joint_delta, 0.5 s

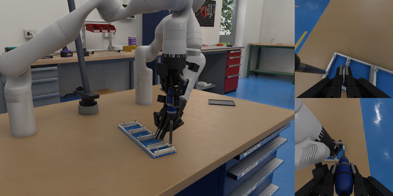R joints 57 58 70 59 -53 91 -108, 577 -4 196, 0 0 -100, 97 -23 0, 31. L joints 4 51 -19 103 -67 27 -50, 526 -4 57, 8 -66 -74, -99 -11 0, 4. Camera 1093 -584 408, -71 65 -26, 67 74 1

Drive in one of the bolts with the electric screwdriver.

R502506502503494495501470 L501512493497490489512503
